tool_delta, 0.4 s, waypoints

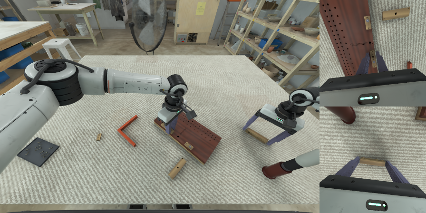R 490 518 277, 0 100 0, -68 0 73, 102. L 53 487 290, 1 100 -1, -70 0 -72, 26. Base. Head 0 48. Camera 539, 0 74 67, 100 0 0

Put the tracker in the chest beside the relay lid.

R500500507500500500479 L500500500500499500500 B500500500
